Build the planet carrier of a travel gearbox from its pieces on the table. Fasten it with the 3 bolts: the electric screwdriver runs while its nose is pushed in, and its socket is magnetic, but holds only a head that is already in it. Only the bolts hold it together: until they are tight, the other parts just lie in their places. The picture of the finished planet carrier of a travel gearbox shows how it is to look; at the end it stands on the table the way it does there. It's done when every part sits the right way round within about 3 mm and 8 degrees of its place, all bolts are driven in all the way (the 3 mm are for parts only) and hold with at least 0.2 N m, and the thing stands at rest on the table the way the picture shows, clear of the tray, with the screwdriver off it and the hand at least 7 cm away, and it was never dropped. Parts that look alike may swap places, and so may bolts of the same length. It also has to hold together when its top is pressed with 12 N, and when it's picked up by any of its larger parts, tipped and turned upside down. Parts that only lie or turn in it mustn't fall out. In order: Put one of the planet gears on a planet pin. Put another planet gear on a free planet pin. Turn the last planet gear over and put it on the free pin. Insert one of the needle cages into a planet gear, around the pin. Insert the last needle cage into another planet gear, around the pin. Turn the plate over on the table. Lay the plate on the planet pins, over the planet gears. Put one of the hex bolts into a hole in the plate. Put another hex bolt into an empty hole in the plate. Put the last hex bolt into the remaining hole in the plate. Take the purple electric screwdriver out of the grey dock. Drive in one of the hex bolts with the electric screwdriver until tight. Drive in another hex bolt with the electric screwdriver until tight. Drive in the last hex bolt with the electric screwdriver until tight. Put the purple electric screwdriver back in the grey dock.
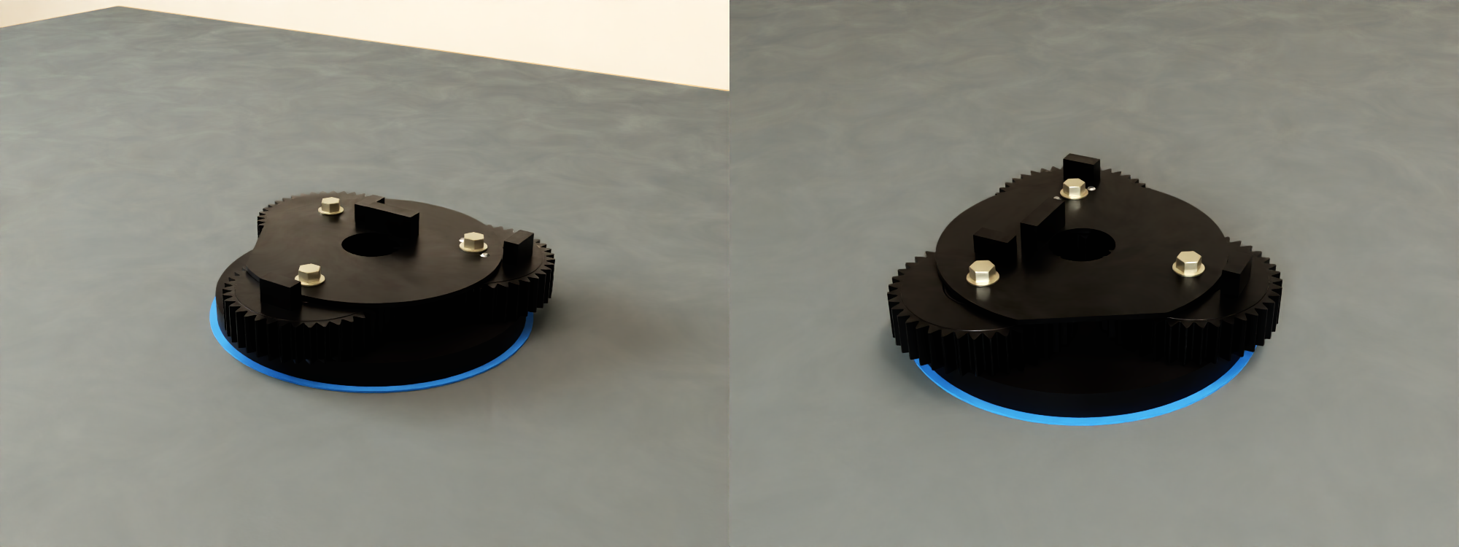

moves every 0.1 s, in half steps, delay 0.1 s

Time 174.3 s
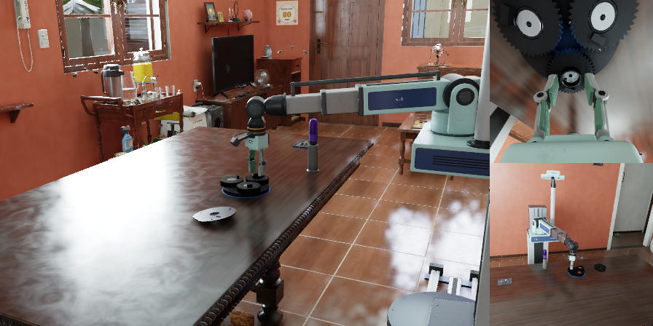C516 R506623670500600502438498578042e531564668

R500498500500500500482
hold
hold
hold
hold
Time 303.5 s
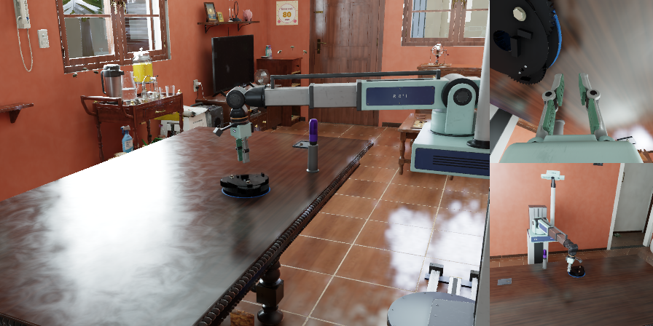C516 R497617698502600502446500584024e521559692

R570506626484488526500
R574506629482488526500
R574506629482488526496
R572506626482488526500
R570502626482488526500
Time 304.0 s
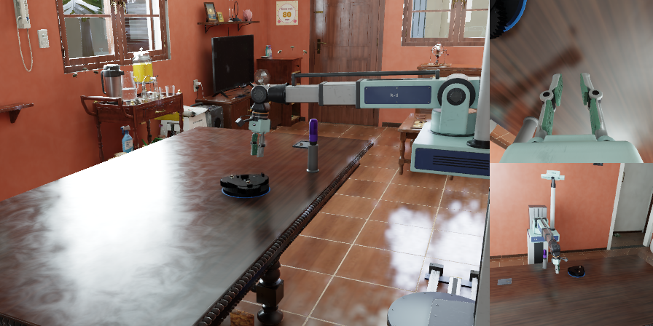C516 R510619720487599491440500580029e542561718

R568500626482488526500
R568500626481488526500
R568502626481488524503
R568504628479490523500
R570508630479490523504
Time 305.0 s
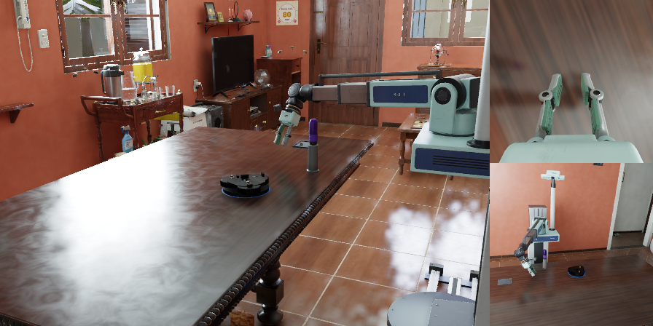C516 R536620768461584462429499570031e575570776

R568500628477488521500
R566502628477488521500
R568502626477488521500
R569504624475488521500
R571508624475488519503
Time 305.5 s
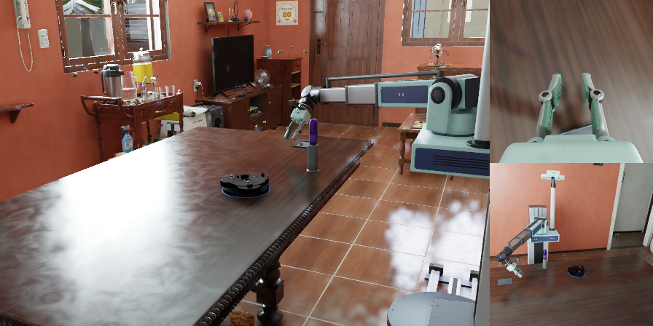C516 R550620795453569445423499564031e588578806

R567518618478490517500
R565528607480490516500
R550536579484492512500
R532542549
R515532524
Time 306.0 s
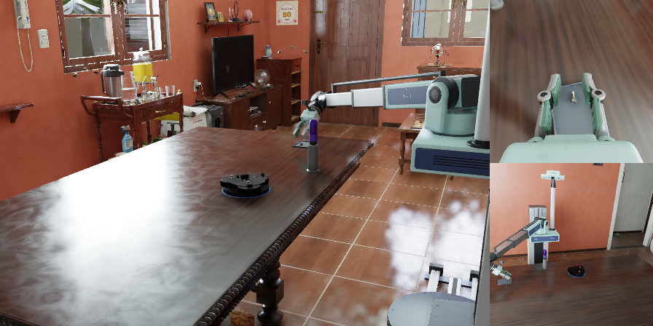C516 R561624813451557434420500560034e598589830

R505520509
hold
hold
hold
hold
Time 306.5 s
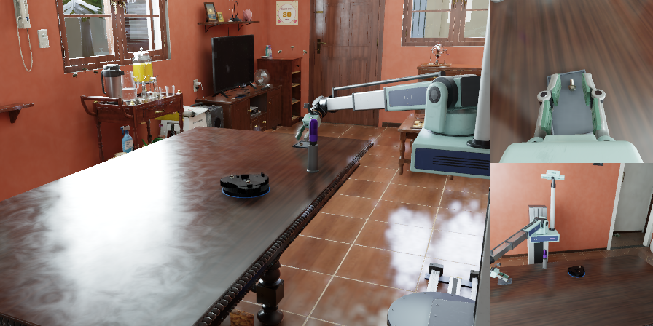C516 R562628815451556433419500559034e599591831

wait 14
R500506500500498500486
R498516500500494500500
R498526500500492500500
R498530500
R500526500
hold
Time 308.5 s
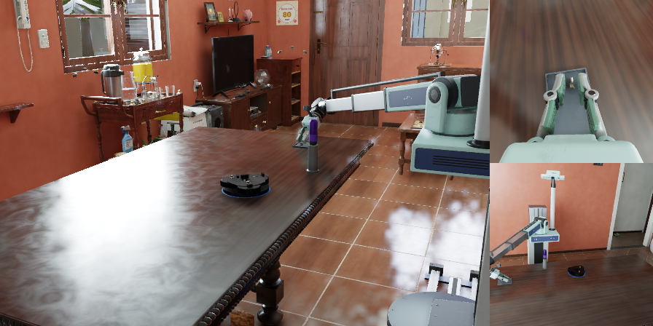C516 R561631814453556432417500556020e597595832

hold
hold
R500502500500500500480
hold
hold
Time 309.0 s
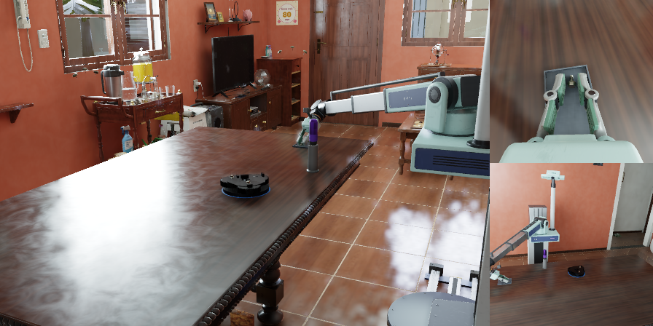C516 R562633814454556431417500556015e597596832

hold
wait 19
R500494500
R500476498
R497456492
R489438476502502498500
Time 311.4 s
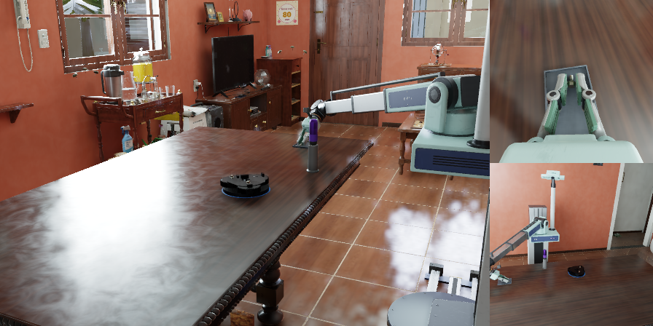C516 R562630814454556432417500556014e597594832

R482434455507506495500
R471444428511508491500
R464458405515510490500
R456472389516512488500
R453482379518514486500
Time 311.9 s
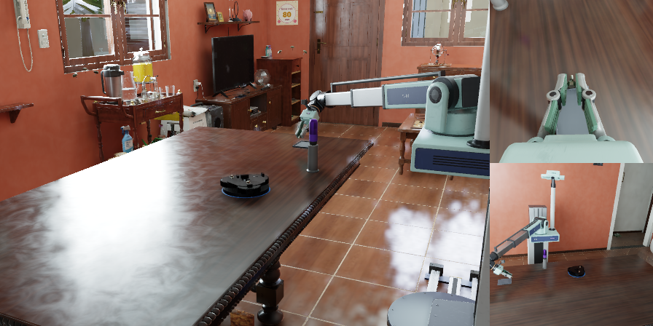C516 R556620801453563438420500560014e593581816

R451488368518516486500
R449492362520516484500
R449496362520516484500
R449496364518514484500
R449494366518514484500
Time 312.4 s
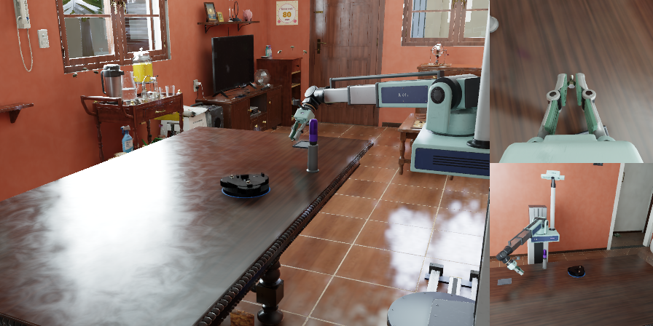C516 R548619779455574450426499567014e586573784

R447490366518514484500
R447488368518514482500
R448490370518516482500
R448496372516516482500
R448500372516516482500
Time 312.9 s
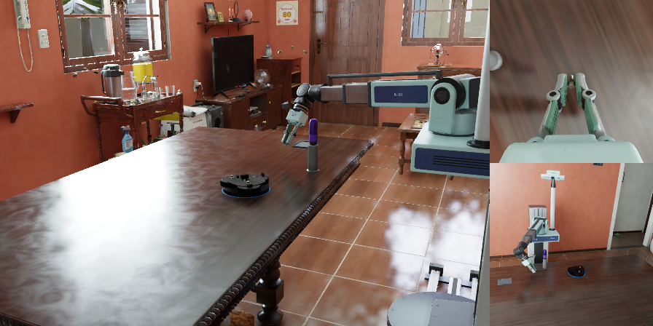C516 R538617754460584464432499574014e576567754

R446498372514514482500
R444496370514514482500
R447492368514514482500
R449494366515514480500
R451496367515514480500
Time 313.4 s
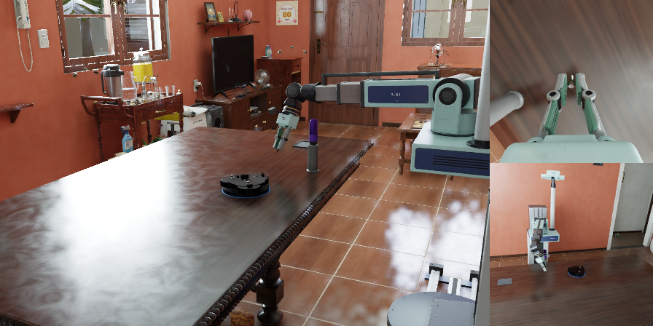C516 R526616726468592478440499580014e565562726

R451498368515516480500
R451500368515516480500
R451498368513516479500
R449496366513514479500
R449492364513514479500
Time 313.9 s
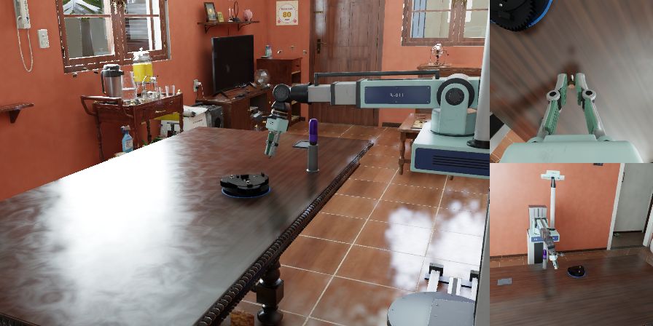C516 R518616704479597489448498585014e552560700

R451492365511514479500
R455496369511514479500
R458506377509514479500
R461514394508512483500
R470522421506508487500
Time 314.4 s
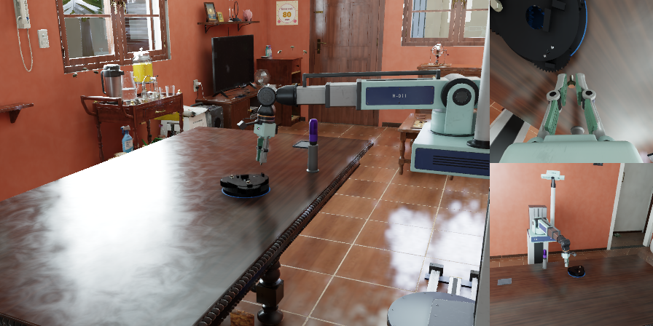C516 R509616679491600498456498590014e538558676

R480524449
hold
R495510489500502498500
hold
hold
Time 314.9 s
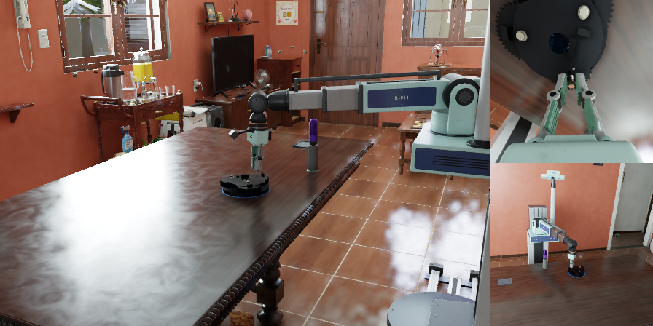C516 R506619671496600500459498591014e533561670

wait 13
R500502498
R500506498
R500512498
R500514498
R500514498
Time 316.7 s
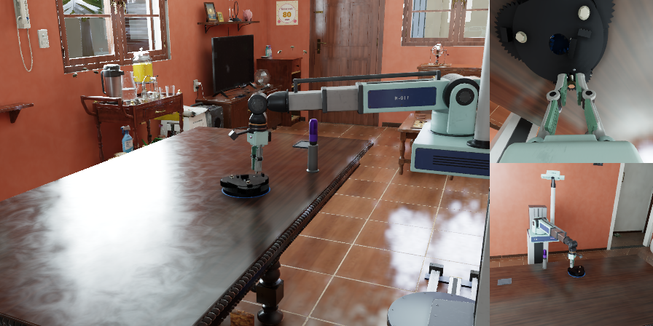C516 R506620670496600500459498591014e533562669

R500512498
R502510498
R502508498
R502506498
R502504500
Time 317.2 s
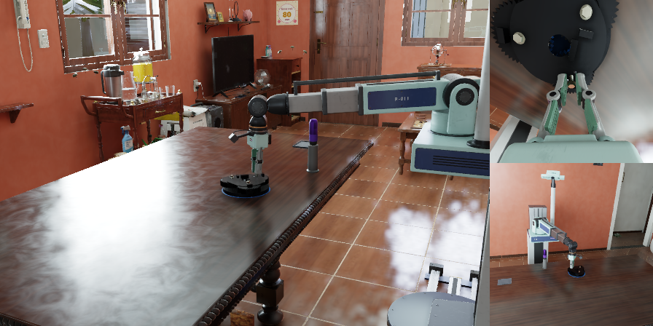C516 R506622670496600500459498591014e533563669

R502502500502500498500
R500502500503500492500
R498502498509500481500
R494504497512500473500
R493504495514500468500
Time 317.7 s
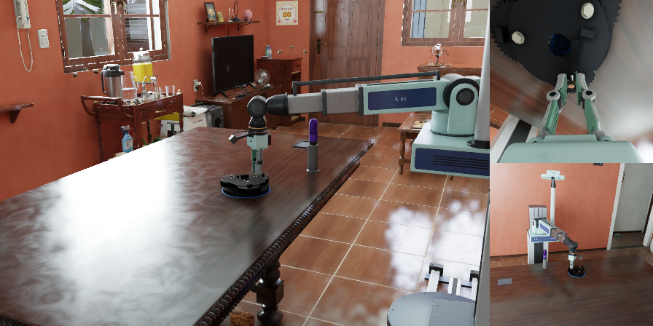C516 R505623670503600503459498591014e529564667

R493504495517500466500
R492504497517500466500
R492506497514500468500
R494506497511500475500
hold
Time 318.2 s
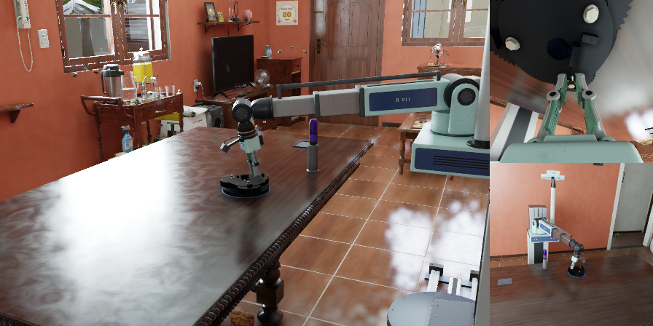C516 R504624669524596513458498591014e516567662

R498502500503500492500
hold
hold
hold
hold
